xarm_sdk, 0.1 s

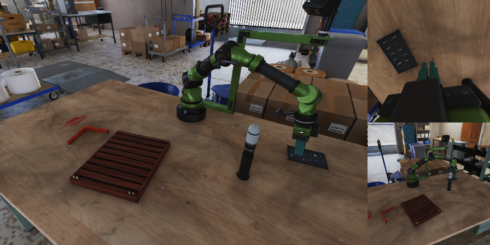R 170 547 102, 0 16 -99, 99 -10 -2, 8. Camera 871 459 586, -72 -42 -54, -51 86 1
arm.set_servo_cartesian([169.9, 547.2, 101.5, -178.8, -9.1, 84.2])
arm.set_gripper_position(75)

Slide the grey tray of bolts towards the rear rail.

arm.set_servo_cartesian([134.4, 555.6, 77.5, -179.3, -10.0, 92.3])
arm.set_gripper_position(83)
